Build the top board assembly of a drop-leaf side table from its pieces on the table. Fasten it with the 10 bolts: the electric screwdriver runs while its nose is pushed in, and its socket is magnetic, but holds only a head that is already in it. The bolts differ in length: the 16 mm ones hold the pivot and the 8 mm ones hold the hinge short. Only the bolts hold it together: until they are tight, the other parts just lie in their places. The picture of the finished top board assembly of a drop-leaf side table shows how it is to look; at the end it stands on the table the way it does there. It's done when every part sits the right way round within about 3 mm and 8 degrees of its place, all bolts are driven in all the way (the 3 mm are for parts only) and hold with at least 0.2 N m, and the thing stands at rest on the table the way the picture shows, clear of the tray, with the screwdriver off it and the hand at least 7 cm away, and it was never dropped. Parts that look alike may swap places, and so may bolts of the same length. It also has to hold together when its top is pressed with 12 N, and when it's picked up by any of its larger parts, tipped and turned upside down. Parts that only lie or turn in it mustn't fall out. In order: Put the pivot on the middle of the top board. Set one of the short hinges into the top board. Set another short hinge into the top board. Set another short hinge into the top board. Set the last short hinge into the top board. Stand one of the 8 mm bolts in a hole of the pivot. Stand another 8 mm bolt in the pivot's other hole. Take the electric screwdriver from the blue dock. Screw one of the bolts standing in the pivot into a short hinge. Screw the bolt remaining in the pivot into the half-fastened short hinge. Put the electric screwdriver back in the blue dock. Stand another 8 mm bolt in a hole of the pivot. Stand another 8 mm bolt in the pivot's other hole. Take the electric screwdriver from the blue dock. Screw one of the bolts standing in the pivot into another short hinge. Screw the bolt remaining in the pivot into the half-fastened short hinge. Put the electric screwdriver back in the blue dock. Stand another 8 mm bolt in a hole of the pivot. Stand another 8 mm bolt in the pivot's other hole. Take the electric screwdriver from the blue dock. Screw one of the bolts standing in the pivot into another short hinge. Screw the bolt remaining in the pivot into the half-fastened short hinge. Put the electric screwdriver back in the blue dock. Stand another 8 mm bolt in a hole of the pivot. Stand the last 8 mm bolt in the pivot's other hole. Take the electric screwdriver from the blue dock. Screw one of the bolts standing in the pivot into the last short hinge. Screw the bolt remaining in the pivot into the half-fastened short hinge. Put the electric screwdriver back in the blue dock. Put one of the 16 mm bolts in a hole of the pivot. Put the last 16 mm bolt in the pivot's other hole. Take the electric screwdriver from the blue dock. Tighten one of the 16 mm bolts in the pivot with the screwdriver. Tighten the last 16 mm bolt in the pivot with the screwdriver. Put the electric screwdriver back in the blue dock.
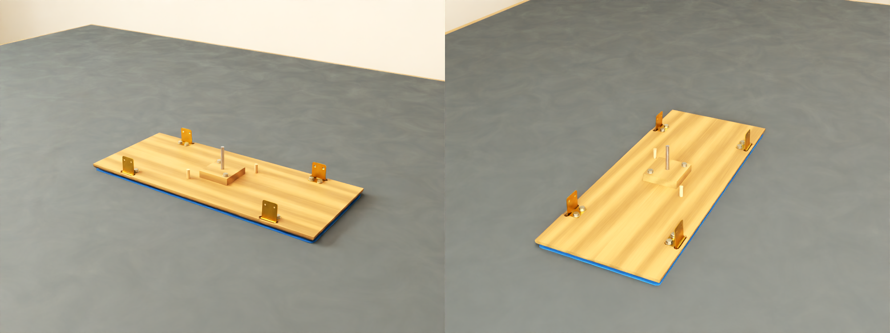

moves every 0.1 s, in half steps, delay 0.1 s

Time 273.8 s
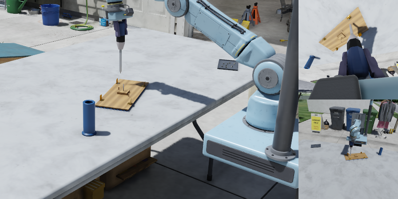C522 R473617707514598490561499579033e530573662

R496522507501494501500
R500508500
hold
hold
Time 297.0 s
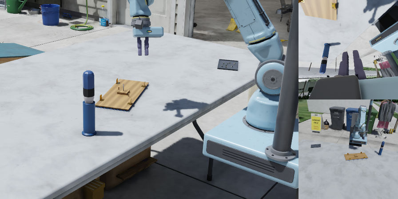C522 R499619651505593464599500512011e555531629

R548516559492542500500
R551518562490544501500
R550518565491544503500
R552518569491546503500
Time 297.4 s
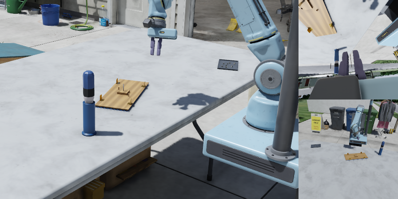C522 R509622665491590458598500479011e559530636

R552518569491546503500
R550518568493544504500
R549518566494544505500e509508530
R546516566494546505500
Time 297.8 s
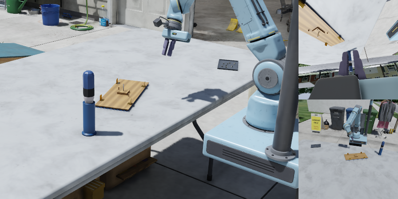C522 R520626680474587459585500447011e563531644

R545514565494546505500
R549514564494546505500
R549514564496546507500
R549514564497546508500
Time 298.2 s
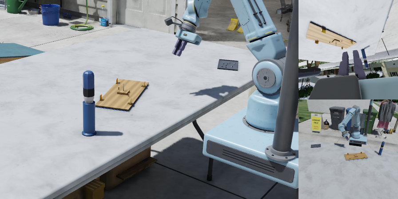C522 R531629694457584467561500421011e565533651

R549514566497548508500
R546516564497546508500
R545516562497546508500
R551516562498546510500
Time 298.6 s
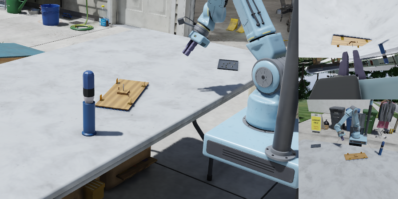C522 R541633709443580482530500405011e569536658

R553518562500546508500
R552520564500546508500
R549520564503546509500
R550518565503546509500
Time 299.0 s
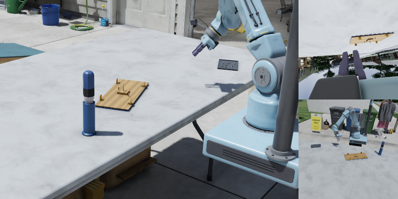C522 R552636723435576502495499400011e572540666

R549514566503546509500
R550514568504546507500
R553514568504544507500
R555516569505544509500
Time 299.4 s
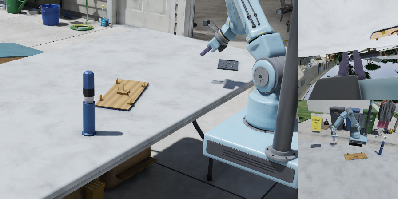C522 R563640737436572527461500408011e573544672

R556518571507544507500
R553518568505542506500e491536531
R553516568505540506500
R550514568507538504500
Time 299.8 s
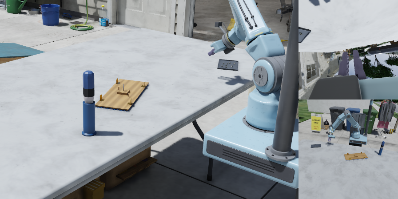C522 R576644755446566551431499428011e573553681

R550514568507538504500
R550518571506536503500
R553522571506536503500
R553524571507534502500
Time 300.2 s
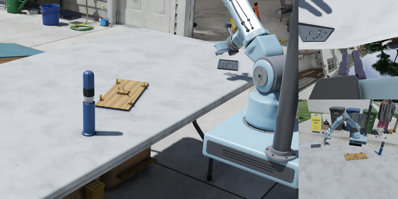C522 R587648770461562567413499450011e572563688

R548524565507530502500
R544530561506526503500
R534534550504522502500
R524540535504518499500
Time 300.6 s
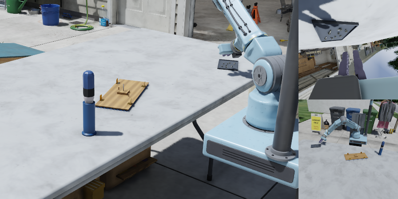C522 R597653783474559576405499468011e573571694

R512544522504514499500
R503542511503510500500
R498532504
R499518501
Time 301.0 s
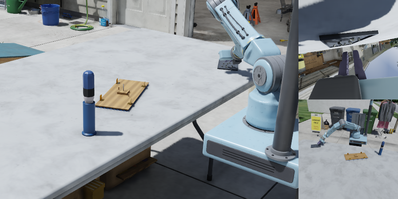C522 R601662788483557580402500479011e571581698

hold
hold
hold
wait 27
R497502506500498500500
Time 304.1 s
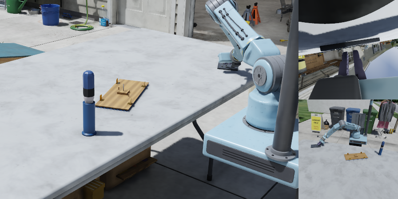C522 R601664788483557580402500479011e571583698

R494504514500494500500e503514506
R494508517500494500500
R495508513500496500500
R497506506500496500500
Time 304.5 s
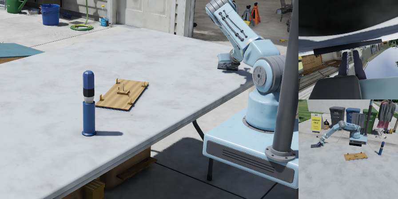C522 R599666791480557580403500476011e571585699

R499504501
hold
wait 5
R501504501
R501508501
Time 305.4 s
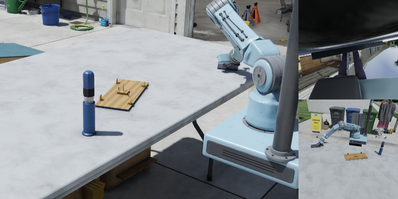C522 R599666792479557579403500475011e572586700

R501512501
R501510501
R500500500
hold
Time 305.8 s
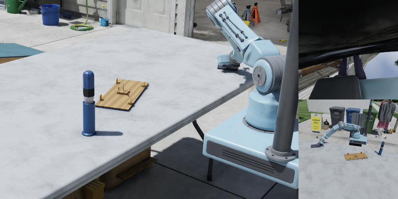C522 R599668792479557580403500475011e572587700

hold
hold
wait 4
R500500500500500500489
hold
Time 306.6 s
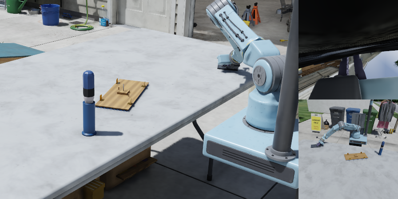C522 R599668792479557579403500475011e572587700

hold
hold
hold
hold
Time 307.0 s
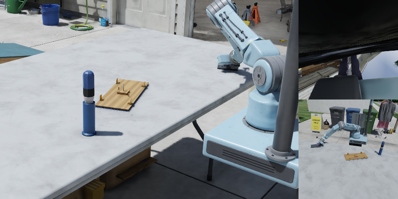C522 R599668792479557579403500475006e572587700

hold
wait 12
R500488500
R497464500
R489442494496498498500
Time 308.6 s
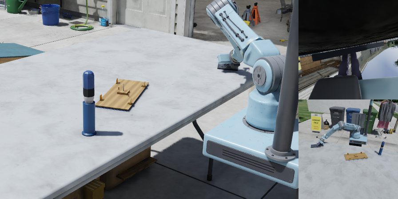C522 R599664792479557579403500475006e572584699

R475430479492494497500
R459434465487490498500
R439458450485490495500
R429482443483490494500
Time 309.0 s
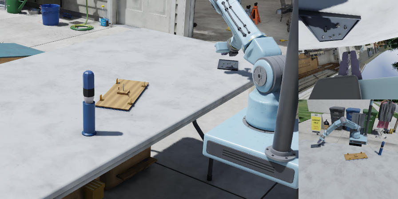C522 R593652786476563574405500470006e572572694

R423494436482488495500e460458455
R424498431480486494500
R421502431480486491500
R421502434480486491500
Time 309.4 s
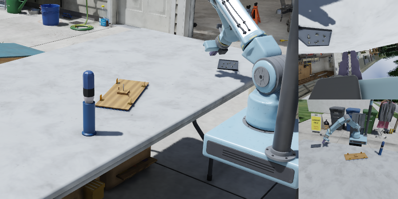C522 R576650772473573563408500461006e564562684

R423502436479484492500
R424500437478484491500
R424502437478484488500
R424502437478484488500
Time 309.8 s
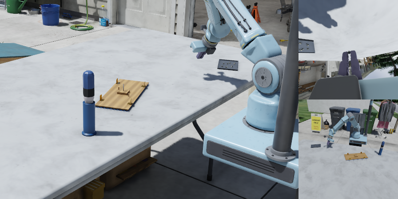C522 R560650757473583548413500450006e558556674

R425502438479484487500
R423502438479482487500
R425502441478482485500
R431502441479484484500
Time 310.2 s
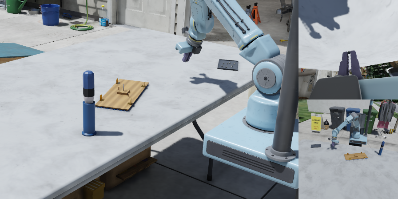C522 R543651744476592531420500439006e549554665

R428504439481484482500
R427504437481482482500
R428502439481482482500
R430502437482484484500
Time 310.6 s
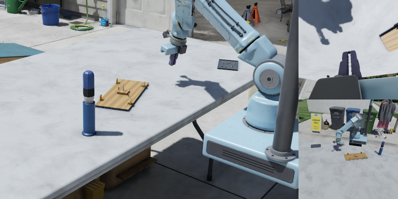C522 R526651729487598513430500429006e535558653

R427500437484484483500
R428500439484484483500
R428502439484484483500
R425500436486484483500
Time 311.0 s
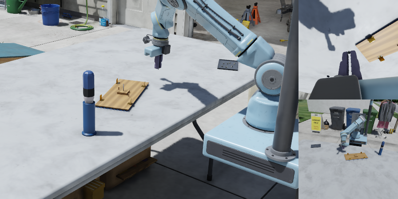C522 R512651716499600501438500422006e529561646

R424498434486486483500
R423496433486486483500
R425496436489486483500
R428496439491488484500
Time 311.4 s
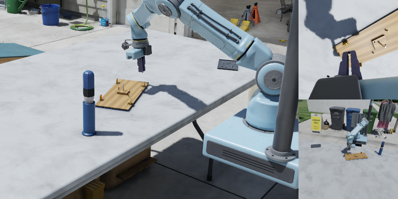C522 R496651702512599492447500415006e522567639

R425500441492488486500
R432508449493490487500
R438514449493492490500
R452524458495494491500
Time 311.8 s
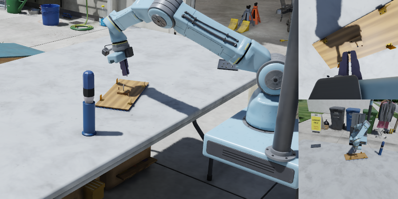C522 R481651689524596488454501411006e516574634

R471534472496494493500
R485542484496496496500
R493536493499498499500
R499524499500498500500
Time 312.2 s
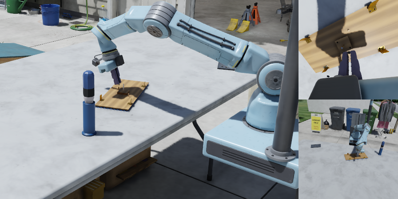C522 R475659683529595486457500410006e512583633

R500512500
hold
hold
hold
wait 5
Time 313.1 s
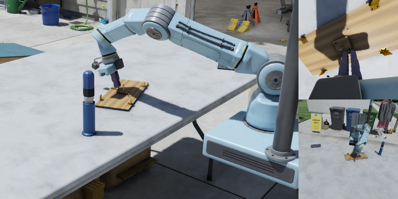C522 R475661683529595487458500409006e512585633

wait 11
R501504499
R501508499
R501508499
R500508500
R500508500
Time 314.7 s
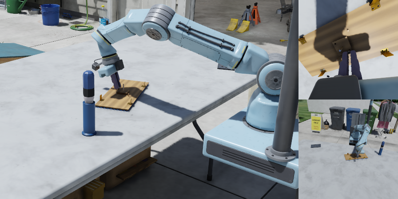C522 R475662683529595487458500409006e511585633

R500508500
R501508499
R501508499
R500508497
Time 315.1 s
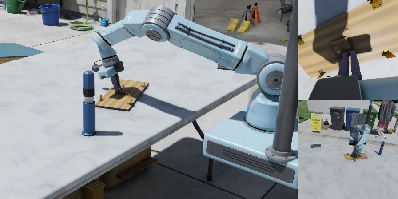C522 R475664683529595487458500409006e511586633

R499508499
R500508500
R500500500
hold
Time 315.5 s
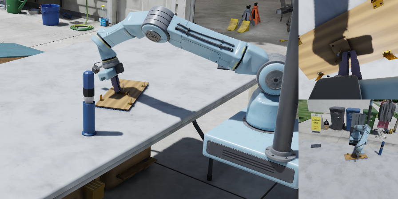C522 R475665683529595487458500409006e511586633

hold
hold
hold
hold
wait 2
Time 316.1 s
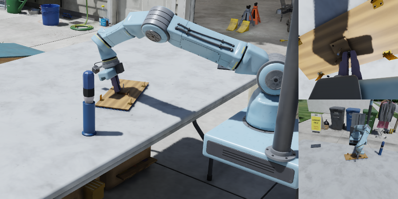C522 R475665683529595487458500409006e511586633

R500500500500500500514
R500500500500500500505
hold
hold
hold
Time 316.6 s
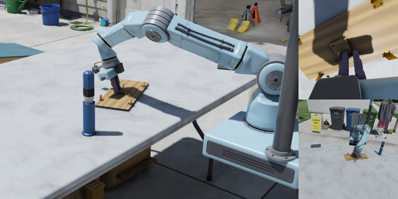C522 R475665683529595487458500409011e511586633

R501500501
hold
R500494503
R500488503
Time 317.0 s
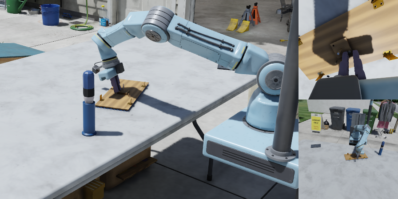C522 R475665683529595487458500409011e511586633

R500482503
R501478501
R500478500
R500480500
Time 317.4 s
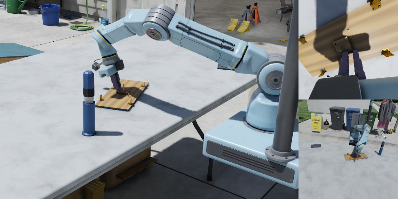C522 R476661684529595487458500409011e512584633

R500488500
hold
R500500500
hold
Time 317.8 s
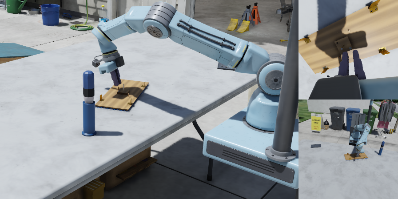C522 R475659683529595487458500409011e512583633

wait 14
R503482503
R507460504501502501500
R526462522503506506500
R551482545505512509500
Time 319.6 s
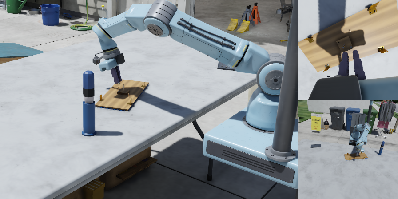C522 R476654684528595487458500409011e513580633

R568494560505516511500
R573496560507518513500
R573500563510520513500
R573504566511522514500
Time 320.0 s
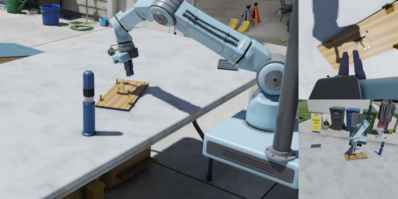C522 R489652695519597488448500415011e518572636

R572504567512522516500
R573500569512524516500
R573498566515524516500
R575500564517524515500
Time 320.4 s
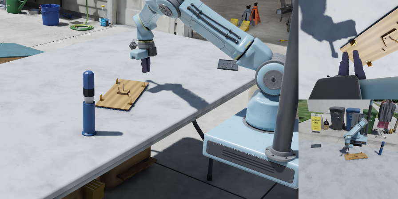C522 R505653710506600494434500425011e523567643

R573498563517526515500
R572498564518528516500
R570496563519528515500
R569494559521528513500
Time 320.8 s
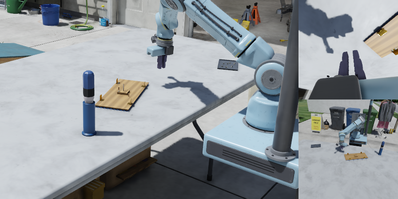C522 R521652725494600507420500439011e529563650

R566494556522528512500
R566496556524530511500
R564498556522528509500
R565500557524528508500
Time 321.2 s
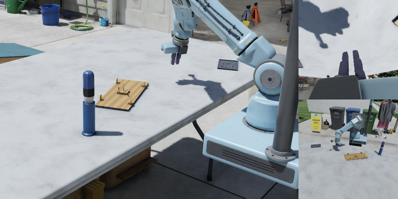C522 R535651737488596525409500458011e534560655

R566500558524528508500
R568500560524528505500
R570500566525528504500
R570502566525528504500
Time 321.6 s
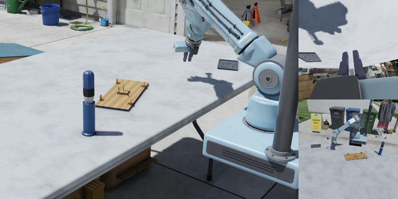C522 R550651750490590543402500479011e539561662

R569502564524528502500e509530536
R566502567523528501500
R563500567523526498500
R566498564523524498500
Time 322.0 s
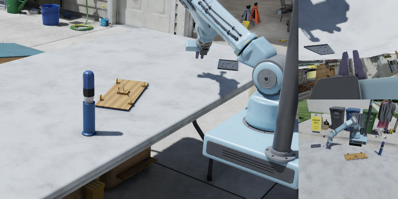C522 R567652767502579561400500503011e541569672

R568496563523524498500
R570498566521522496500
R570500566518522496500
R569502564518520496500
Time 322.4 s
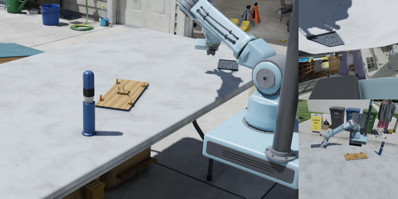C522 R580651779514570570402500519011e543577678

R562512560516516496500e514564541
R551524554513514496500
R534534539510510496500
R522546523507508496500
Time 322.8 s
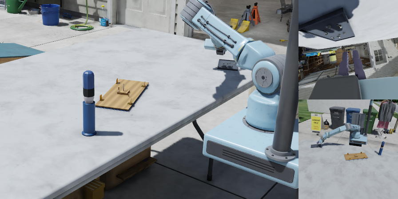C522 R594654792525561575405500532011e547588688

R507546510506506497500
R503540503
R500524500
R499508501501500499500
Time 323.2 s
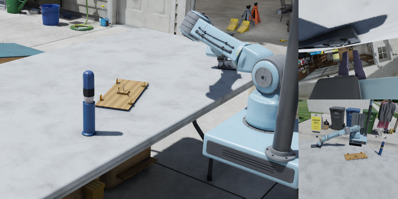C522 R597663795530557576407500537011e546601690

hold
hold
hold
hold
hold
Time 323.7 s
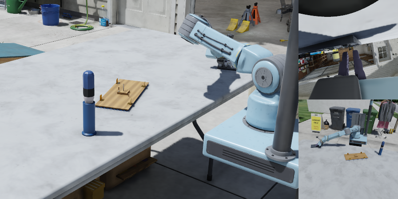C522 R597664795531557577407500537011e546603690

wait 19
R501502501500498500500
R503504509500492500500
R502508514500488500500
R504510513500490500500
R501510507500492500500
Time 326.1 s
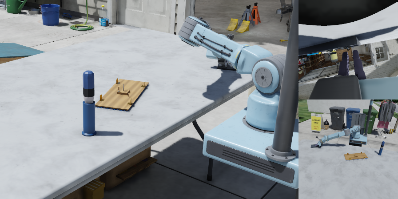C522 R598665797526557578405500531011e547607692

hold
R500502500
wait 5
R501502501
R501506501
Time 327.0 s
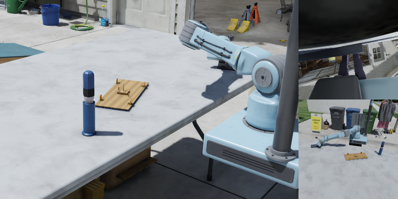C522 R598666798524557579404500529011e547608692

R501510501
R501510501
R503510500
R503512503
